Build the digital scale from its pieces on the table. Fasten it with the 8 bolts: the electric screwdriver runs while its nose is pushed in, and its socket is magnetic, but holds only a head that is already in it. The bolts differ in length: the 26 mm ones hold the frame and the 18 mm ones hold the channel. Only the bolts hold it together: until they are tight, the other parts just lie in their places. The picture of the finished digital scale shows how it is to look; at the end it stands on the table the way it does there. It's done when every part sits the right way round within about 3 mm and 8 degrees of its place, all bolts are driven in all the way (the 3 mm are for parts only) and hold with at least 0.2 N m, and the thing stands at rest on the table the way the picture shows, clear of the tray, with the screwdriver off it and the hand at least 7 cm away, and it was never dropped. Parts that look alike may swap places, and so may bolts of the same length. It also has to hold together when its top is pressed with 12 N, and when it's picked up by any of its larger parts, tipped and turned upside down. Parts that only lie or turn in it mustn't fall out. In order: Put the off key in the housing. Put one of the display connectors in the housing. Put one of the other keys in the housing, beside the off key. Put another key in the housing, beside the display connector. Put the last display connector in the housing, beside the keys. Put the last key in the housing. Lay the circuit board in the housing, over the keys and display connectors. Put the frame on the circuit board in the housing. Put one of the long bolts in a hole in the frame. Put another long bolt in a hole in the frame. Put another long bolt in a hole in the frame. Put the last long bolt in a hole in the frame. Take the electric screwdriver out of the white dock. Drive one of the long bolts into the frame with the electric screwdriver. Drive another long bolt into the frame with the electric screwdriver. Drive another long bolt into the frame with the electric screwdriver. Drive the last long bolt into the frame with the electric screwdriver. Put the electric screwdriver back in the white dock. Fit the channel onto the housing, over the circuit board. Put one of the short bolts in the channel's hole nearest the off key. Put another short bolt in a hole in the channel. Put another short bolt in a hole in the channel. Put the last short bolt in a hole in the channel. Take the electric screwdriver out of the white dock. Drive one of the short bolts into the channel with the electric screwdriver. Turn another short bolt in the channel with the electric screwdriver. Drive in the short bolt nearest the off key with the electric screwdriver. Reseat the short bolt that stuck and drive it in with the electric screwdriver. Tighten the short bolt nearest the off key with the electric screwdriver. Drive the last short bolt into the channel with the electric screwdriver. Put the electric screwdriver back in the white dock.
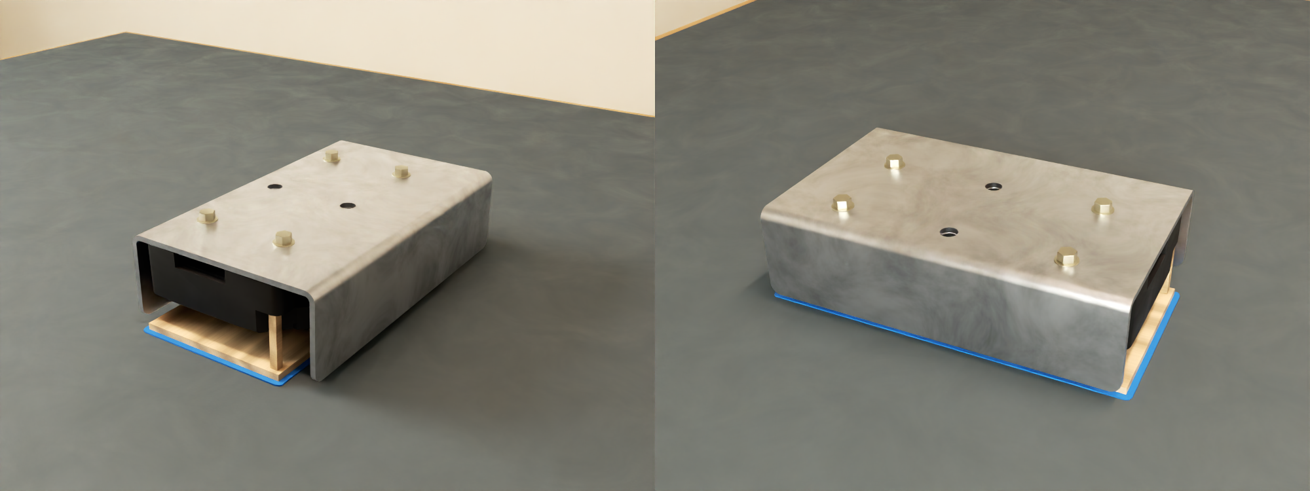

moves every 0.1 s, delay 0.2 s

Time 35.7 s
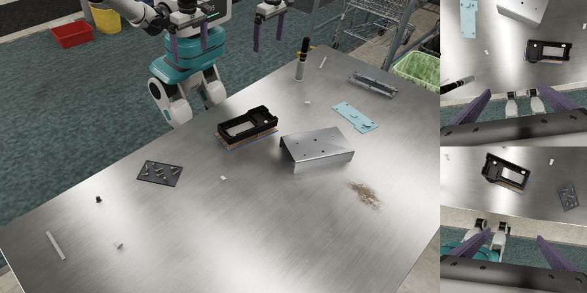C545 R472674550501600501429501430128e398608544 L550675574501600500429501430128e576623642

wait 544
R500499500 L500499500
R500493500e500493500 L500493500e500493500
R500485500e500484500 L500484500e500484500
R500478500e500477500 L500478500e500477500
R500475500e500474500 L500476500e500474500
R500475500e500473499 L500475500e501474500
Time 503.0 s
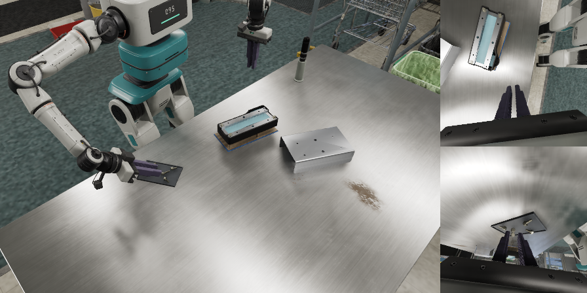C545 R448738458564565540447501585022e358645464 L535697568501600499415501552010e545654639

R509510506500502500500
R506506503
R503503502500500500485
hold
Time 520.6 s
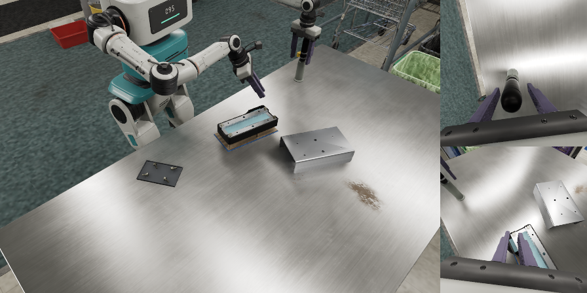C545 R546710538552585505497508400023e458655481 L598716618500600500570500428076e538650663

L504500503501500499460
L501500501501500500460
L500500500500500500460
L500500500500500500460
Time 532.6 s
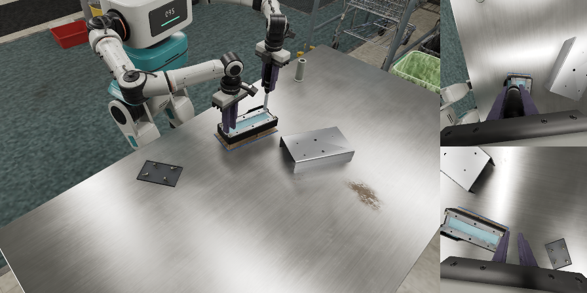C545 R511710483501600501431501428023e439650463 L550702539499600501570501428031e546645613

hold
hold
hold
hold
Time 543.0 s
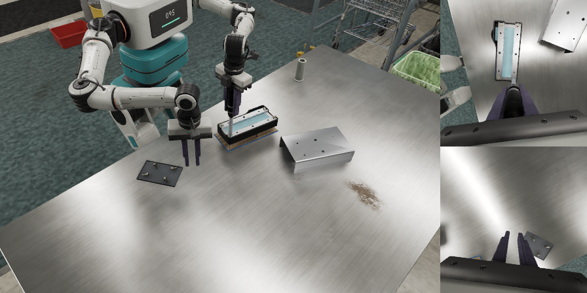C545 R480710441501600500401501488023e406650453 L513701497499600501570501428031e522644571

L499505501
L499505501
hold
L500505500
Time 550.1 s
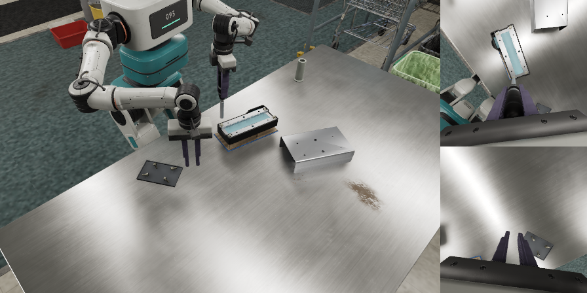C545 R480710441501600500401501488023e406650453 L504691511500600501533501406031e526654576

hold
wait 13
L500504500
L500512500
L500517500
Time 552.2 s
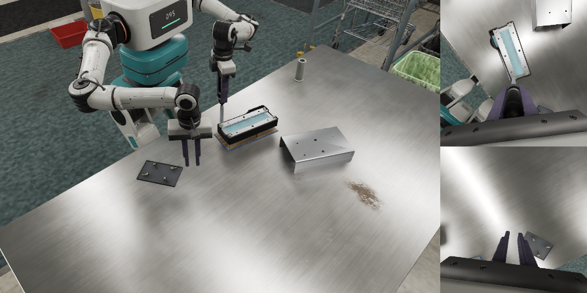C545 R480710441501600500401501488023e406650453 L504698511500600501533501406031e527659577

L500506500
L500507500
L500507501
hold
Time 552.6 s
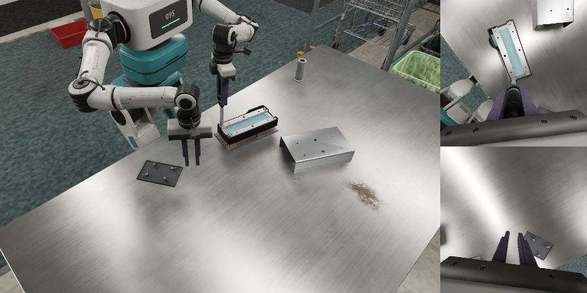C545 R480710441501600500401501488023e406650453 L504700511500600501533501406031e527660577

L500503501
L500505500
hold
L500505500
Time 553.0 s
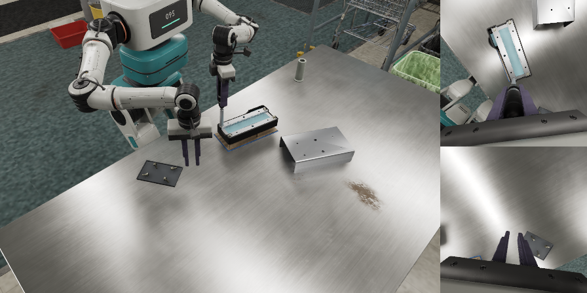C545 R480710441501600500401501488023e406650453 L504701511500600501533500406031e527660578

hold
L500505500
L500505500
hold
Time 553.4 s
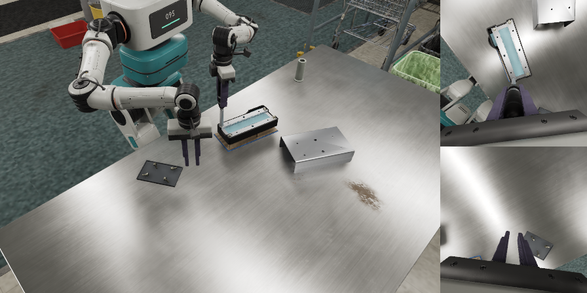C545 R480710441501600500401501488023e406650453 L504701511500600501533501406031e527660577

L500505500
L500506500
hold
hold
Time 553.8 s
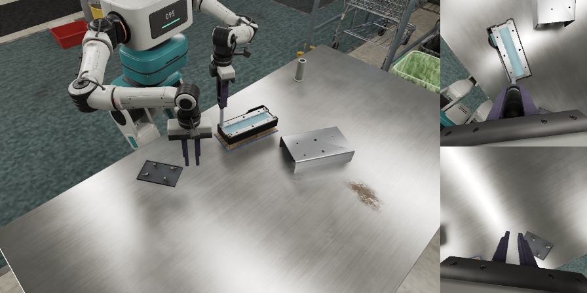C545 R480710441501600500401501488023e406650453 L504702511500600501533501406031e526661577

L500506500
hold
hold
L500506500
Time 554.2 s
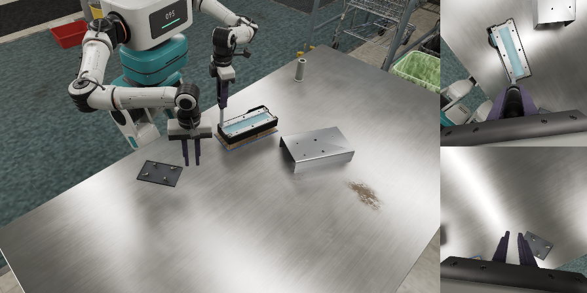C545 R480710441501600500401501488023e406650453 L504702511500600501533501406031e526661577

hold
L500506500
hold
L500506500
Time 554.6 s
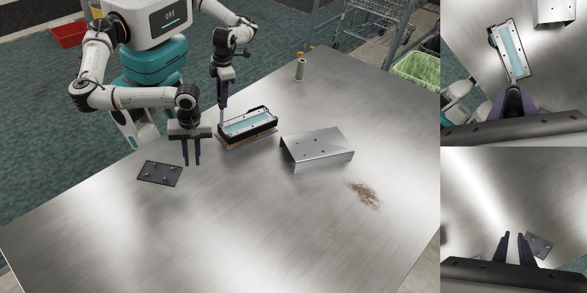C545 R480710441501600500401501488023e406650453 L504702511500600501533501406031e526661577

hold
L500506500
hold
hold
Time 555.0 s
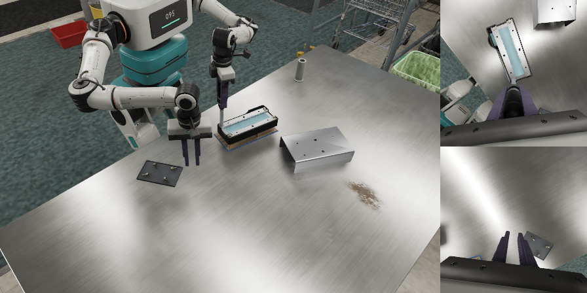C545 R480710441501600500401501488023e406650453 L504702511500600501533501406031e526661577

hold
hold
hold
hold
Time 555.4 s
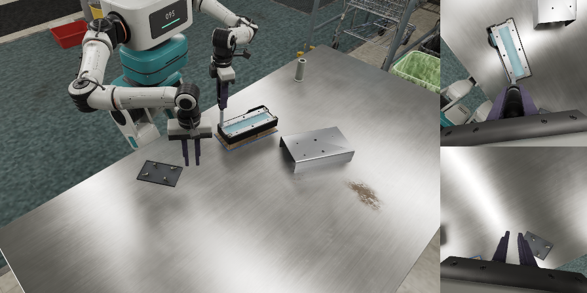C545 R480710441501600500401501488023e406650453 L504703511500600501533501406031e526661577

hold
hold
hold
hold
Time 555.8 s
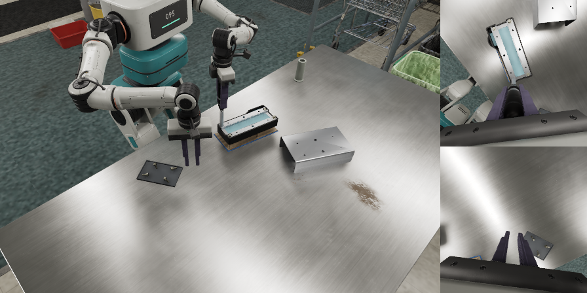C545 R480710441501600500401501488023e406650453 L504703511500600501534501406031e526661578

hold
hold
hold
Le489520498
hold
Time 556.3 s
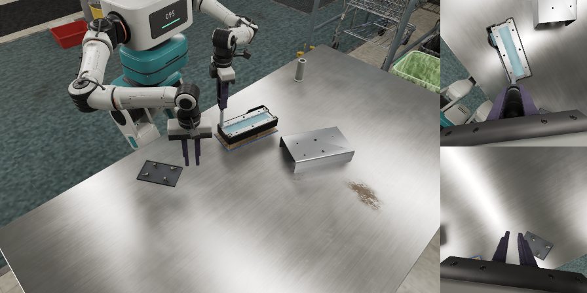C545 R480710441501600500401501488023e406650453 L504703511500600501533501406031e526661578

hold
hold
hold
hold
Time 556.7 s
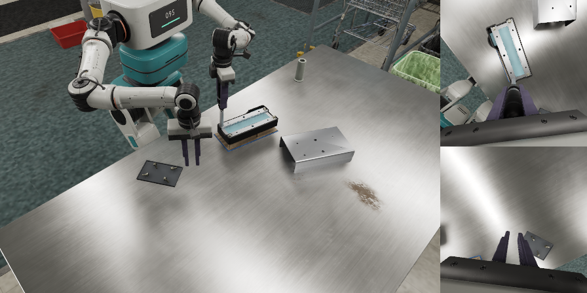C545 R480710441501600500401501488023e406650453 L504703511500600501533501406031e524666577

hold
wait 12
L500502500e502498502
L500499500e504494502
L500495500e506488501
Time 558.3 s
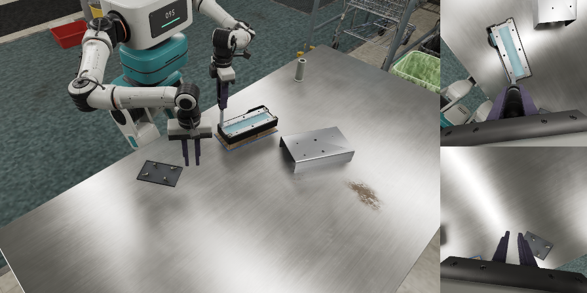C545 R480710441501600500401501488023e406650453 L504703511500600501533501406031e524665577

L502490500e507483502
L507483502e509478504
Re500503500 L515480504e512475507
L524484507e516475513
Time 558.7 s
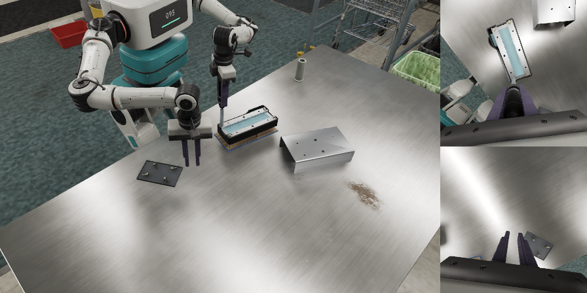C545 R480710441501600500401501488023e406649453 L505699511500600501533501406031e527658578

L533488509e519474518
Re500500500 L541491511e519472523
L546494512e517472525
Re500497500 L548495511e514472523
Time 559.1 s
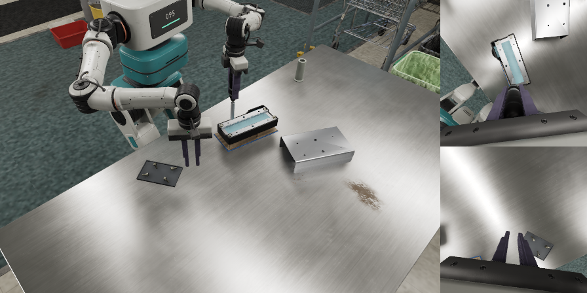C545 R480710441501600500401501488023e406651453 L519693515500600502533502405031e535647585

L548499511
L549497510
L548495511
L541496511
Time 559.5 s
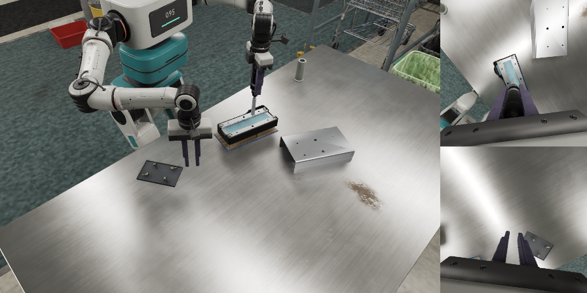C545 R480710441501600500401501488023e406650453 L541692520499600501533502406031e539640593

L534496509
L524497506
L515498504
L507498502
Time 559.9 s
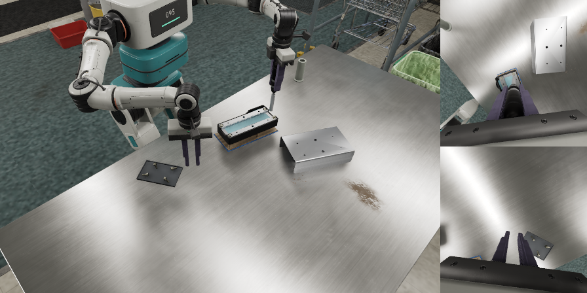C545 R480710441501600500401501488023e406650453 L556691525499600501533502405031e540639596

L501499501500500499500
L499499500
hold
hold
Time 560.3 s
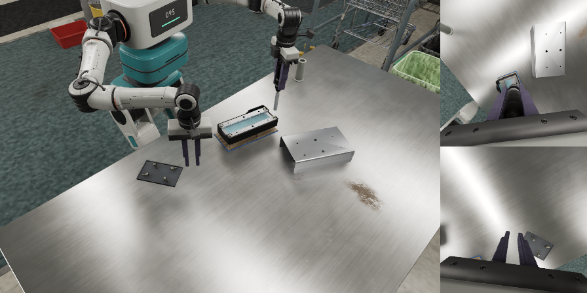C545 R480710441501600500401501488023e406650453 L558691525500600501533501405031e541638596

hold
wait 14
L500502500
L500509500
L500515500
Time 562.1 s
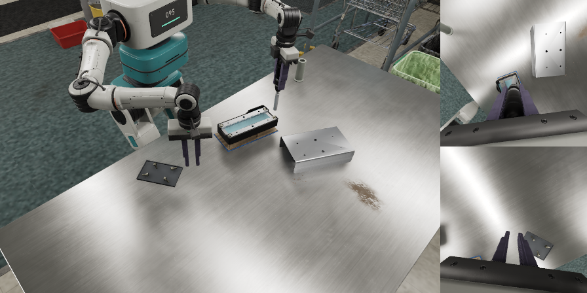C545 R480710441501600500401501488023e406650453 L558691525500600501533501405031e541639596

L501516500
L501514500
L500509500
L499506500
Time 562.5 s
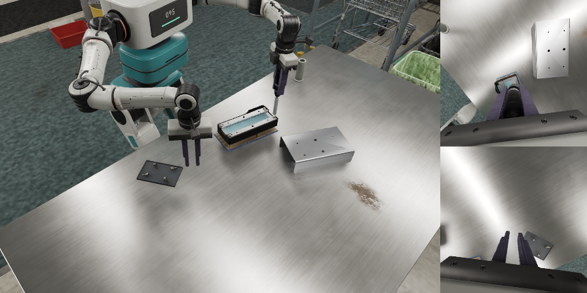C545 R480710441501600500401501488023e406650453 L558698525500600501533501406031e541642597

L499505500
L500507500
L500507500
L500507501
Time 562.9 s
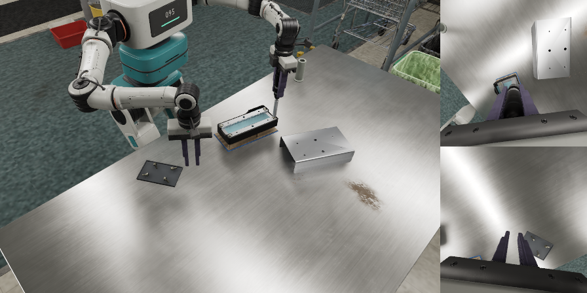C545 R480710441501600500401501488023e406650453 L558700525501600501533501406031e541643597

L500507501
L500507500
L501506500
L500504500
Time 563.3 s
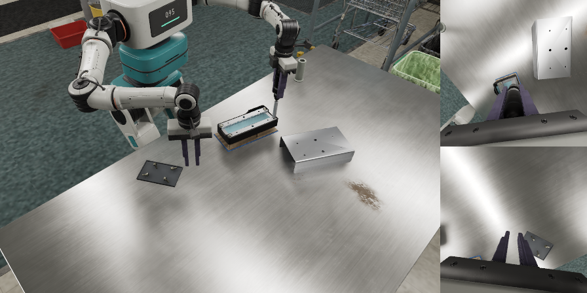C545 R480710441501600500401501488023e406650453 L558701525500600501533500405030e541644597

L500505500
hold
hold
L500505501
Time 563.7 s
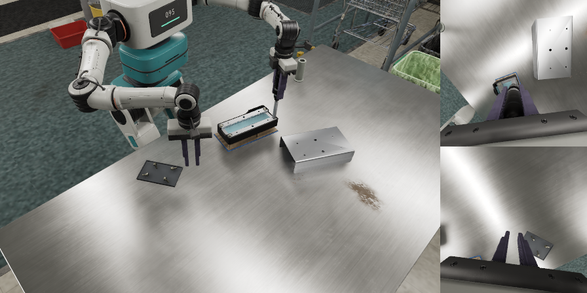C545 R480710441501600500401501488023e406650453 L558701525500600501533501406030e541644597

hold
L500505500
hold
L500505500
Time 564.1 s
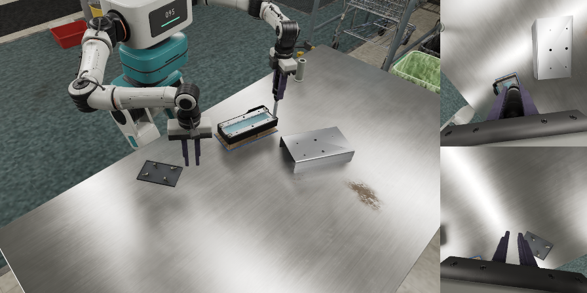C545 R480710441501600500401501488023e406650453 L558702525500600501533501406030e541644597

hold
L501505501
hold
L500505501
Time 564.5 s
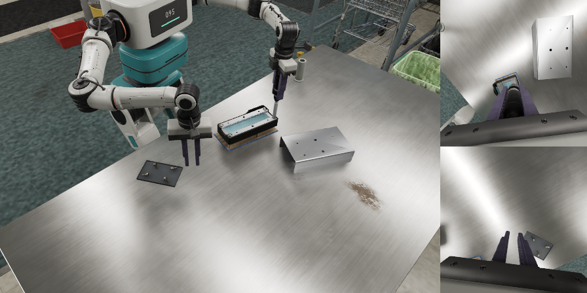C545 R480710441501600500401501488023e406650453 L558702525500600501533501405030e541645597

L500506500
hold
hold
hold
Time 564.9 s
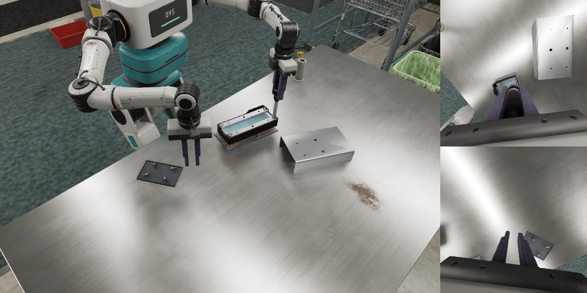C545 R480710441501600500401501488023e406650453 L558702525500600501533501406030e541645597

L500506501
hold
hold
L501506500
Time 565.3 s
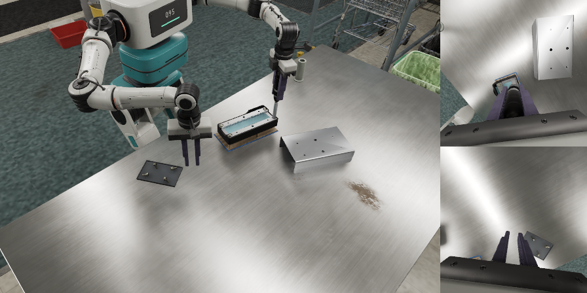C545 R480710441501600500401501488023e406650453 L558703525500600501533501406030e541645597

hold
L500506500500500500500
hold
hold
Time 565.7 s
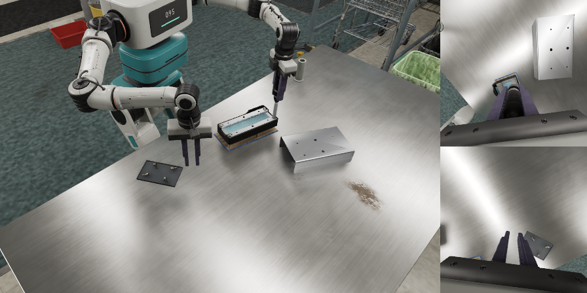C545 R480710441501600500401501488023e406650453 L558703525500600501533501406030e541645597

hold
hold
hold
hold
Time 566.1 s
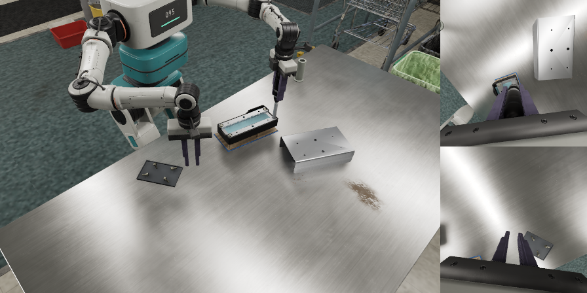C545 R480710441501600500401501488023e406650453 L558703525500600501533501406030e541645597

hold
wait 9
Le473576473
hold
hold
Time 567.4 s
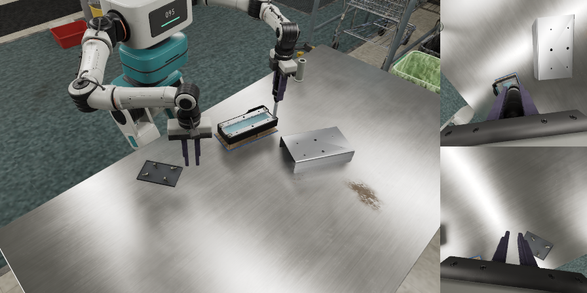C545 R480710442501600500401501488023e407651453 L557703524502600502530502405030e539650594

hold
hold
hold
hold
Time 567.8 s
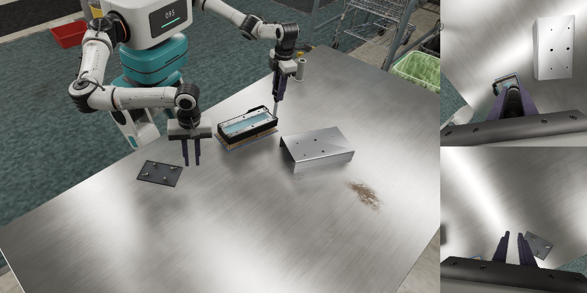C545 R480710441501600500401501488023e407651453 L558703525500600501534501406030e534664590

hold
hold
hold
hold
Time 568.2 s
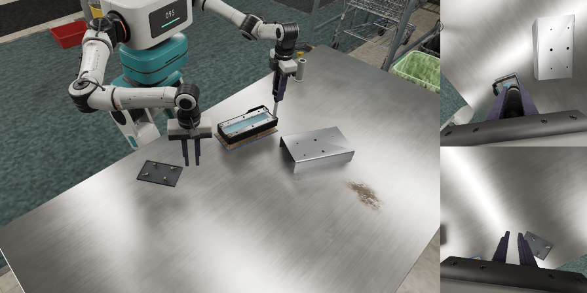C545 R480710441501600500401501488023e407651453 L558703525500600501533501406030e534664590

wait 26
L500503500
L499501500e502498502
L499496500e504493504
L500490502e506488504
L503484507e508485508
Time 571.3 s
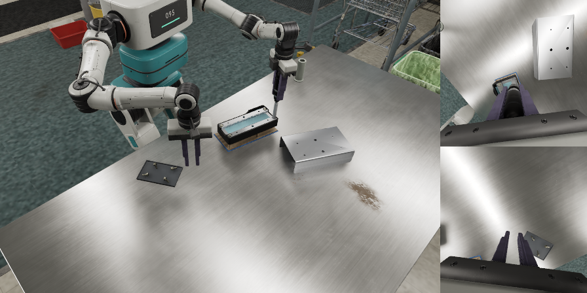C545 R480710441501600500401501488023e407651453 L558702525500600501533501406030e535662590

L506478515e511482513
L511481524e515483524
L515485532e517482534
L518488539e517481541
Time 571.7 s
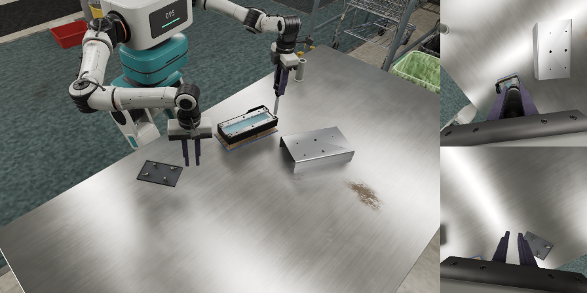C545 R480710441501600500401501488023e407651453 L560696529501600501533501405030e540655597

L519490544e515480545
L520491547e512480548
Re500498500 L521491548e508478548
L521493548e503478546
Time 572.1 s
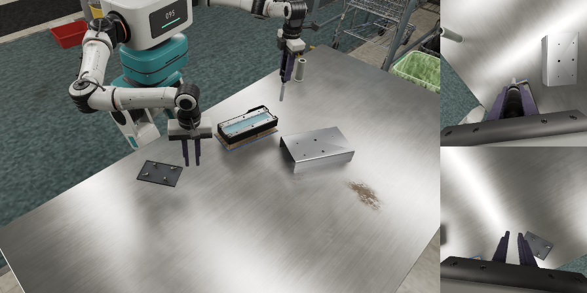C545 R480710441501600500401501488023e407652453 L568691547501600501533501405030e547647617

Re500496500 L521494547e500481541
L521496547
L521494545
L521491545
